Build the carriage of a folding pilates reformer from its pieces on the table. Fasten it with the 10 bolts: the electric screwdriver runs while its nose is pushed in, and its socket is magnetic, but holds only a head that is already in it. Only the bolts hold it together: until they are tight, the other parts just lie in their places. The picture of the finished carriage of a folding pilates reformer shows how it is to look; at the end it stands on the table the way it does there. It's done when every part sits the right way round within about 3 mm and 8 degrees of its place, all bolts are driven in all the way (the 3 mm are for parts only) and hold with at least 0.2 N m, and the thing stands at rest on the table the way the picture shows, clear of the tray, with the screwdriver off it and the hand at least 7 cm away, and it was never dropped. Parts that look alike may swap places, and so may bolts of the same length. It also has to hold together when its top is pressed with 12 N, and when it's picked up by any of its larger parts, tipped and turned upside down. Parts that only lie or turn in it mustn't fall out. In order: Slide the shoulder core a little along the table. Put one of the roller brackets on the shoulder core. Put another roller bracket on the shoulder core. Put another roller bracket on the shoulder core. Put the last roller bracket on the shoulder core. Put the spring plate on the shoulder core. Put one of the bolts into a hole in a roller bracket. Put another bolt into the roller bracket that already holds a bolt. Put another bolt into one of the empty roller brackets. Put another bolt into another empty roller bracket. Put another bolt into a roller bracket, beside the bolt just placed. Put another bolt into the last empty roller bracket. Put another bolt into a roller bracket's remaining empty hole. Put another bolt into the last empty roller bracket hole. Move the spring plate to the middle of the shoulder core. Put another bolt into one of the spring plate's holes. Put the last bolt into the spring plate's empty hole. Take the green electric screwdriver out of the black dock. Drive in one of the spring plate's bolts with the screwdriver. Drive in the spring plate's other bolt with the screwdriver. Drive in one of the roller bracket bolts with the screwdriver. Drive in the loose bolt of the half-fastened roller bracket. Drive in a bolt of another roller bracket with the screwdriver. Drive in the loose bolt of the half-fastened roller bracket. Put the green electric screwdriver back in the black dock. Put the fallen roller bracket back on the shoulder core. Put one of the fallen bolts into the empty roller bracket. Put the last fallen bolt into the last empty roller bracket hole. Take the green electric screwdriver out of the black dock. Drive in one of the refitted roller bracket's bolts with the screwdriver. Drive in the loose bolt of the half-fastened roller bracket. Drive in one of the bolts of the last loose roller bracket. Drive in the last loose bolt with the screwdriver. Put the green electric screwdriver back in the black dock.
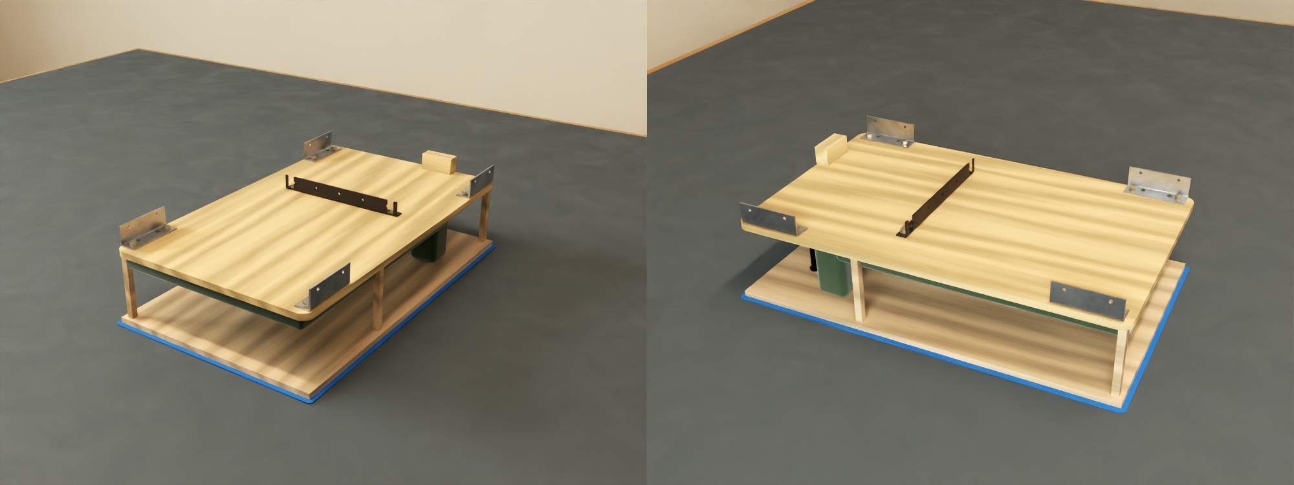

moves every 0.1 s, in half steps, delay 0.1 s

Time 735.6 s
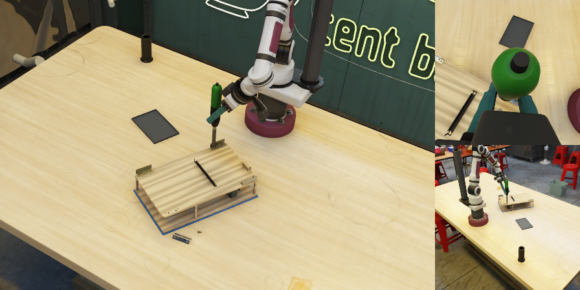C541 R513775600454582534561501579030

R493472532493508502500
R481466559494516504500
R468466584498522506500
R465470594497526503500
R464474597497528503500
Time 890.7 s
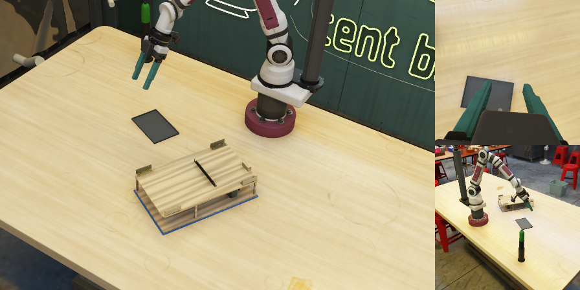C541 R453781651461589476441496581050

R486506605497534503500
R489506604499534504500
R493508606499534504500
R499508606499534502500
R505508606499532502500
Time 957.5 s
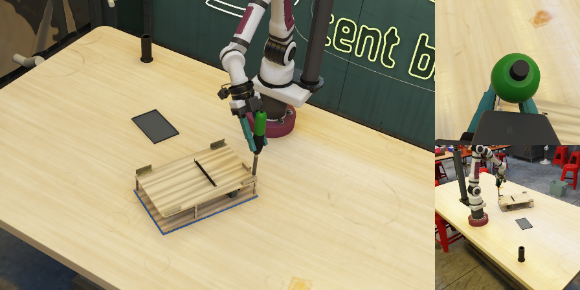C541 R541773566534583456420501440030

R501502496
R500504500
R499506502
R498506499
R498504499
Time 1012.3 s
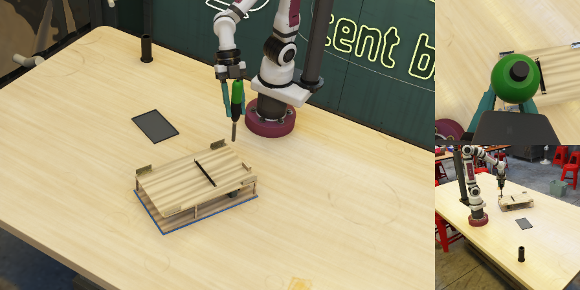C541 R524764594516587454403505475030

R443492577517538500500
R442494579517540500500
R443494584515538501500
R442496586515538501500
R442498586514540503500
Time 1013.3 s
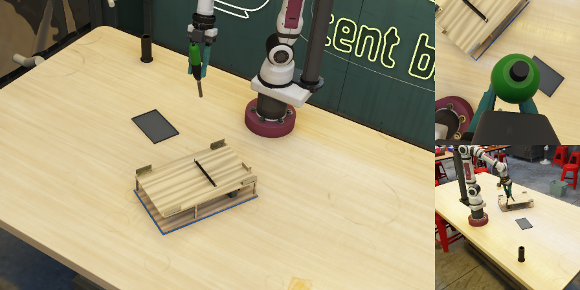C541 R496761638488595470410503544030

R445498595506540506500
R445498595506540508500
R447500596504540508500
R450498599504540508500
R452498600503540510500
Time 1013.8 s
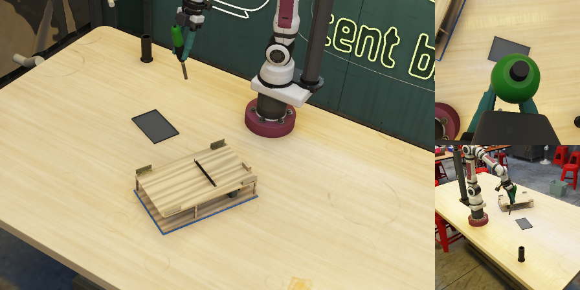C541 R483761663475595479431497572030

R452498600501540509500
R454498600500538511500
R456498601499538510500
R458498602498538512500
R458500600498538512500
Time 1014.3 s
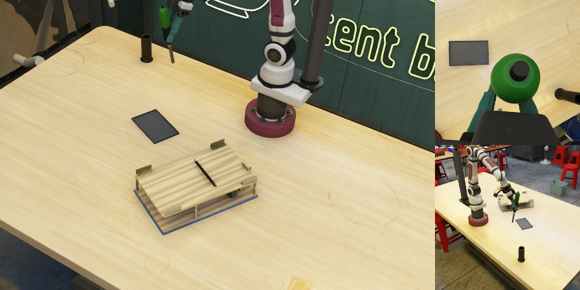C541 R472761688462592489459495591030

R460500601497538514500
R462498603495538515500
R462498603493534513500
R462500601494530511500
R460502601496526511500
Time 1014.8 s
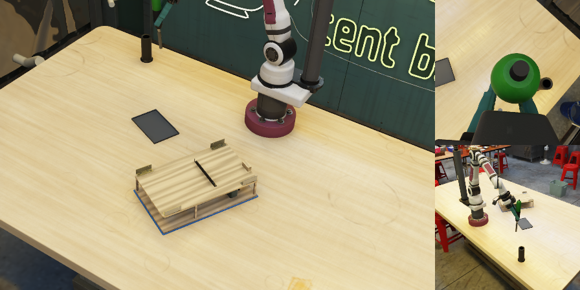C541 R462762713451587497490498599030

R460502601498522512500
R457504597497516508500
R457508593498512506500
R466516573
R478524545
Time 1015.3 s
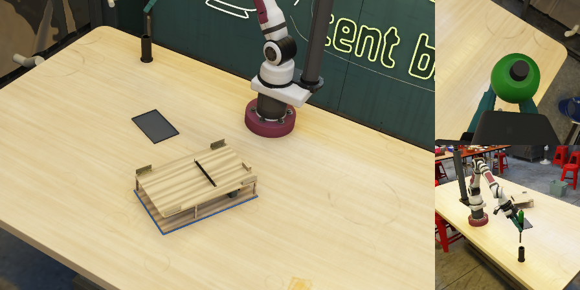C541 R452764738446584501504502600030

R488528521
R497528509
R499534504
R500544500
R501552498
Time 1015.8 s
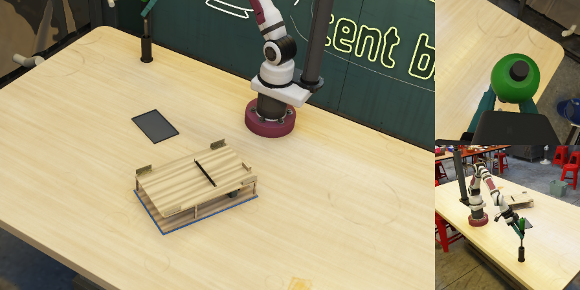C541 R450772742445584502505501600030

R502552501
R502550501
R502544501
R500536500
R500526500
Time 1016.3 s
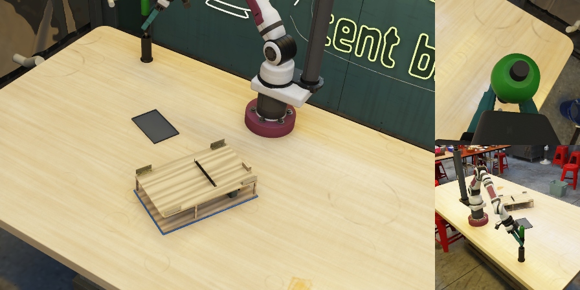C541 R450785742445584502505501600030

R500514500
hold
hold
R500498500
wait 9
R500500500
R501502498
R501506498
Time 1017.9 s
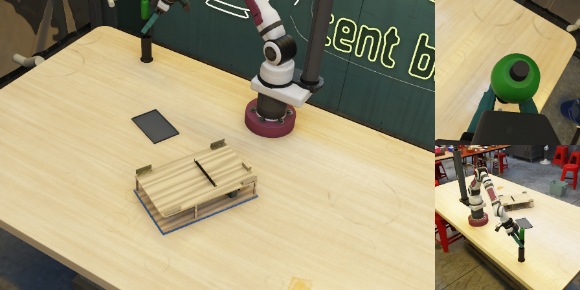C541 R450788742445584502505501600030

R502508501
R502510501
R500510500
R500510500
R500508500
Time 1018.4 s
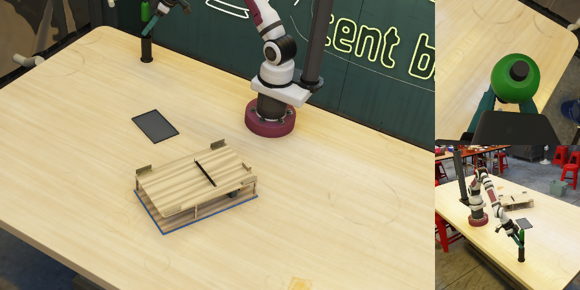C541 R450791742445584502505501600030

hold
hold
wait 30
R500500500500500500520
hold
hold
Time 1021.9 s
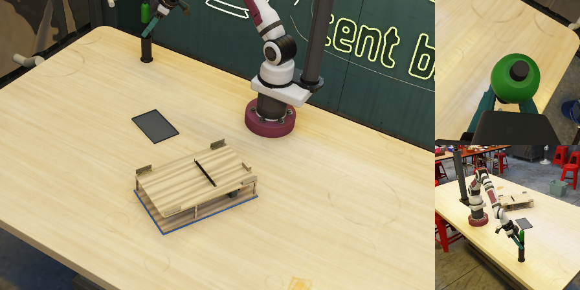C541 R450792742445584502505501600030

hold
hold
hold
R502502501
R508500501
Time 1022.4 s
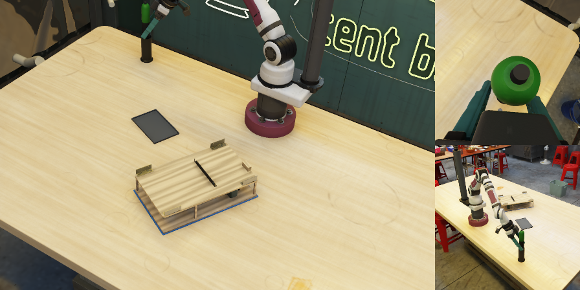C541 R450792742445584502505501600050

R517498500
R530494498
R541494498
R551492499
R553482500499502502500
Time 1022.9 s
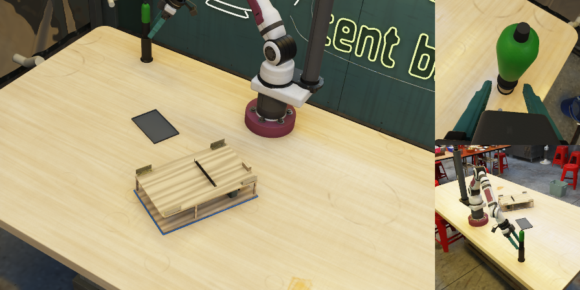C541 R457791742445583502505501600050

R544460501495506502500
R525440500
R505426498503496497500
R492430497508492494500
R487450500503496497500
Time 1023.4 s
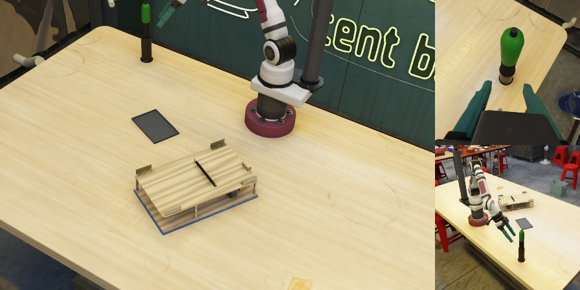C541 R464777741444583503506500600050

R487474502496500501500
hold
hold
hold
hold
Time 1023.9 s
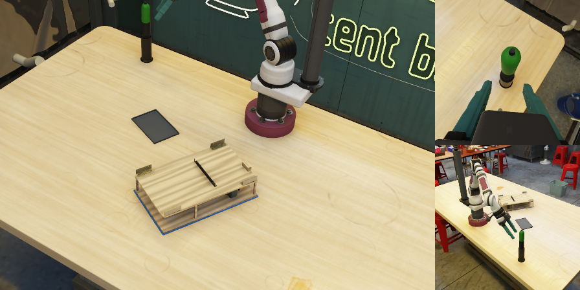C541 R462773741445583502505501600050

hold
hold
hold
hold
hold
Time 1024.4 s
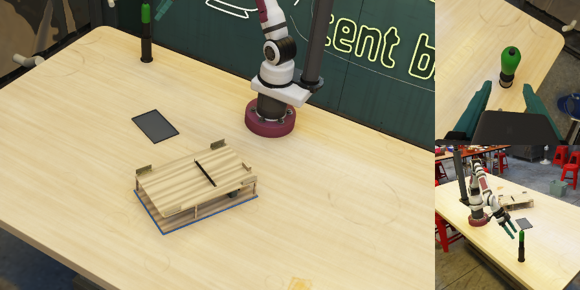C541 R462773741445583502505501600050

done
